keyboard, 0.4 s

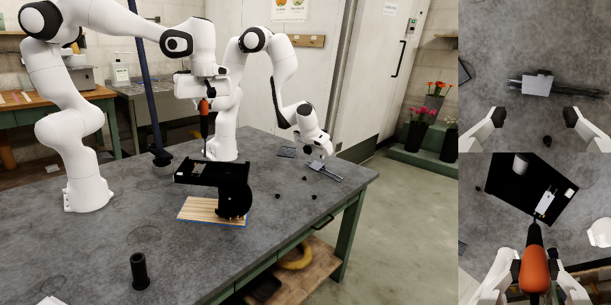R -86 246 961, 0 100 0, -93 0 -36, 34. L 438 551 1247, 37 88 30, 63 -1 -77, 74. Camera 649, 1 41 91, 100 -2 0

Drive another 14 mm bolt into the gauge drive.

R> x34 L> d8 f1 w4 i1 e6 l1
